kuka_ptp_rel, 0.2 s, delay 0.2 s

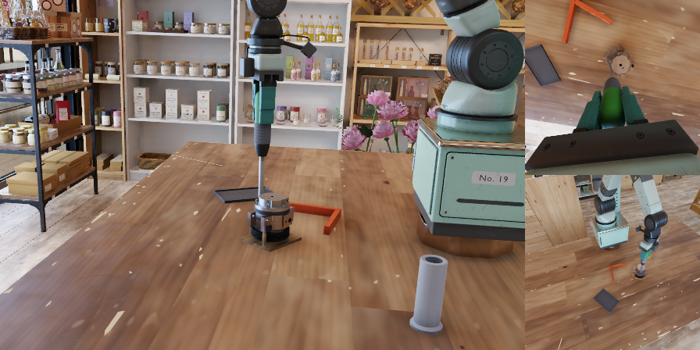R joints -11 26 1 111 -1 43 -11, 433 61 255, -1 0 -100, -40 92 0, 33. Camera 312 1167 430, 10 -96 -26, -99 -11 3

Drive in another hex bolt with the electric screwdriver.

PTP_REL {A1 0.08, A2 -0.06, A3 0.00, A4 -0.02, A5 0.01, A6 0.07, A7 -0.09}
GRIP(23.5)
